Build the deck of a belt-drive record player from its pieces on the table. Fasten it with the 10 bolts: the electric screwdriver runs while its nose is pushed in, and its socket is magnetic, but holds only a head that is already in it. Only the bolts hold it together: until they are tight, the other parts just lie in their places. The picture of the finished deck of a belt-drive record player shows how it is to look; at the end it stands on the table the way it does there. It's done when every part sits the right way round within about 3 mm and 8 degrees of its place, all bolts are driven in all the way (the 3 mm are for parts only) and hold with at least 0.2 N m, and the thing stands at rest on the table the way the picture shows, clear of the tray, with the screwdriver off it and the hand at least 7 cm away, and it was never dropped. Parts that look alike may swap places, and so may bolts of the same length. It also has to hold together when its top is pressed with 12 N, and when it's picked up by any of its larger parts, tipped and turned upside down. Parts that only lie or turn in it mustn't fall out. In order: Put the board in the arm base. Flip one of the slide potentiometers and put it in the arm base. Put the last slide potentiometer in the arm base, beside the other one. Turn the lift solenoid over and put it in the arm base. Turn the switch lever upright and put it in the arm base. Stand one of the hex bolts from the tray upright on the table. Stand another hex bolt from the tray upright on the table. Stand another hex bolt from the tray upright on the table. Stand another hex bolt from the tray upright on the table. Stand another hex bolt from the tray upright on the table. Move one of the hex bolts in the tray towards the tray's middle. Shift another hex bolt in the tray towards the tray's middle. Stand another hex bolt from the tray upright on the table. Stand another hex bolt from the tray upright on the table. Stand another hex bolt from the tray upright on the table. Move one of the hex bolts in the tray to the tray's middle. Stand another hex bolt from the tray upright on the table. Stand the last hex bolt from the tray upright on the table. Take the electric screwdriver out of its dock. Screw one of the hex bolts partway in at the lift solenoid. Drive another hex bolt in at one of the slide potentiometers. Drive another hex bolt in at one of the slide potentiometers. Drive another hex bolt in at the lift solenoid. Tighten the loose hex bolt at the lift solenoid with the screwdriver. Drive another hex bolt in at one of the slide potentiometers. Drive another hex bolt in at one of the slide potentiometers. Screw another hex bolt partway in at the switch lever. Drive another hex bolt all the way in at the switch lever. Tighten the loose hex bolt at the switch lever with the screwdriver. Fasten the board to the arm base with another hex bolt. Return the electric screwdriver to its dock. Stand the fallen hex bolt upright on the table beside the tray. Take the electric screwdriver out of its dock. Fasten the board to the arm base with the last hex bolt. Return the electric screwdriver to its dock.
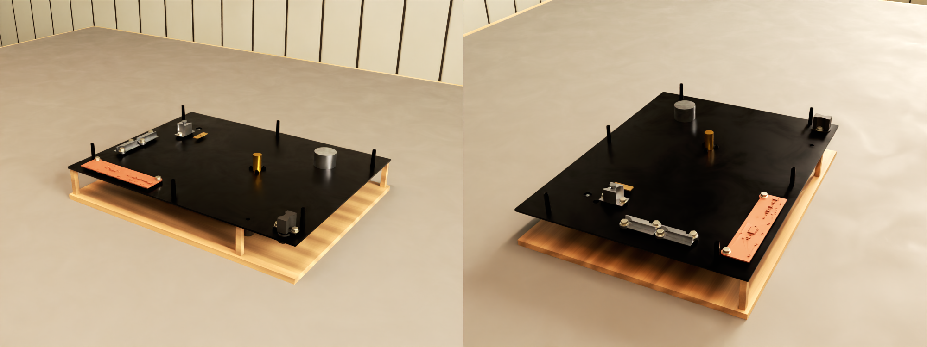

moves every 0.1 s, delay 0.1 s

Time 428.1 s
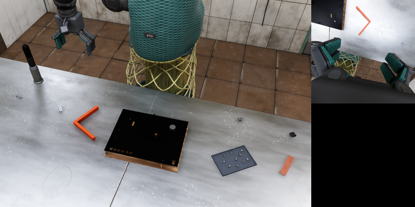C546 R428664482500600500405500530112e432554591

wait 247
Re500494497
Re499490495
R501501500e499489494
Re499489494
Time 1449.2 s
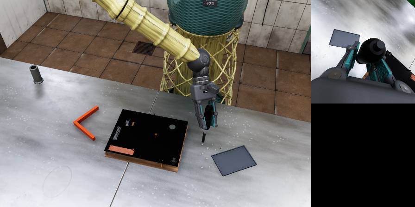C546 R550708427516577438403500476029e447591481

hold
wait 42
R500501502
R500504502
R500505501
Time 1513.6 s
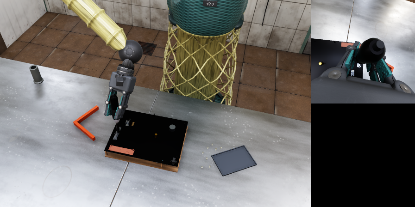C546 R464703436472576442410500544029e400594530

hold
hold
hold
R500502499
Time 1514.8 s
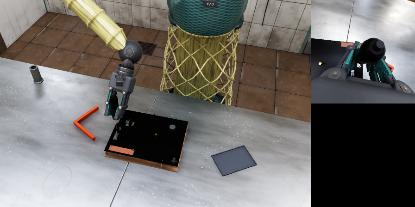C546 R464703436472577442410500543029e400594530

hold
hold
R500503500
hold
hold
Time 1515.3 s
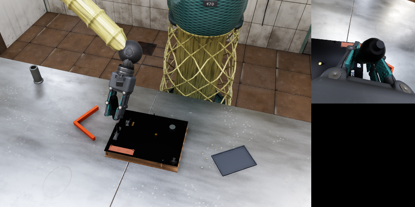C546 R464703436472577442410500543029e400594530

hold
hold
hold
hold
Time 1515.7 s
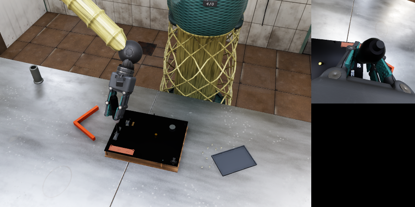C546 R464703436472577442410500543029e400594530

R500503499
hold
hold
hold
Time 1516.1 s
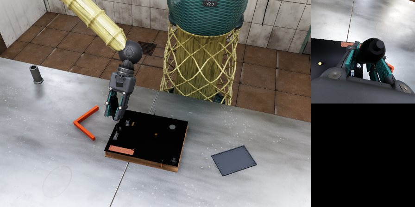C546 R464704436472577442410500543029e400594530

hold
hold
R500503500
hold
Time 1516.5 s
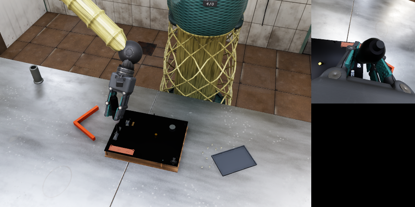C546 R464704436472577442410500543029e400594530

hold
hold
hold
hold
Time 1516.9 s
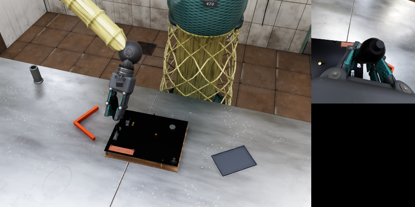C546 R464704436472577442410500543029e400594530

hold
hold
hold
hold
hold
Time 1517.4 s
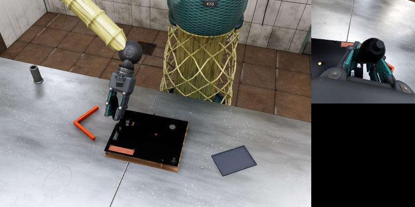C546 R464704436472577442410500543029e400594530

hold
hold
Re581395447
hold
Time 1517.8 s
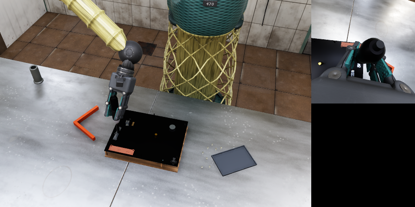C546 R464704436472576442410501544029e400594530

R499501499500501499500
hold
R500499499
R501499499500501501500
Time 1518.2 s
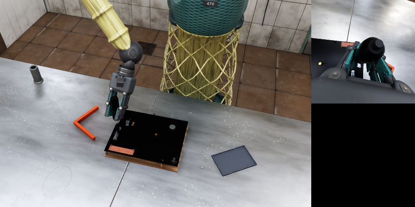C546 R465704436471576442410499544029e420567517

R502500497502500502500
R507500496503500506500
R512500495504500510500
R513501494505500511500
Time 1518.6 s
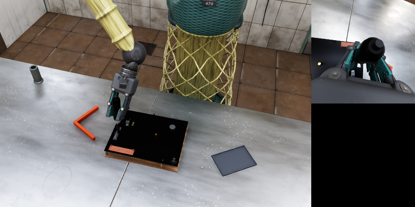C546 R466703435467577445410493544029e426564512

R512501494505500510500
R511501494505500509500
R510501494504500508500
R510501495504500508500
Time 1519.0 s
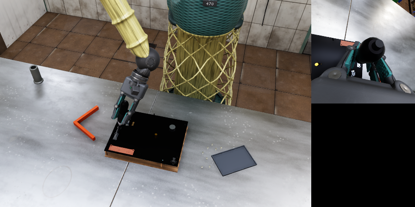C546 R471704432455575452413475542029e444559500

R507499497502499506500
R503496499
R500494501500500500500
R500495501
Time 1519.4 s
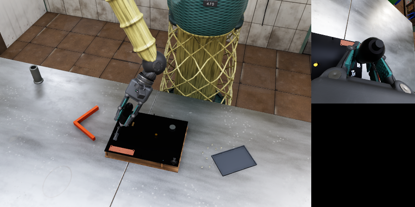C546 R473704431451574453414469541029e452559494

hold
hold
hold
hold
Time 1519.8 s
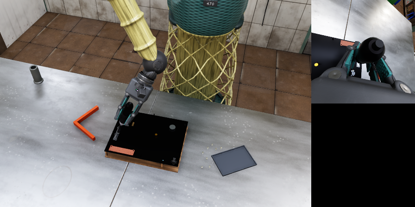C546 R474704431450574454415468541029e452558495

hold
hold
hold
hold
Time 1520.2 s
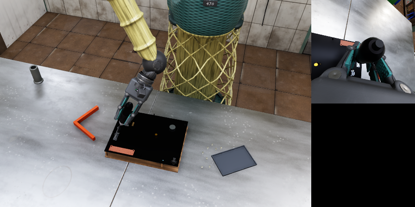C546 R473704431451574454415468541029e452558495

hold
hold
hold
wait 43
R498494502499500498500
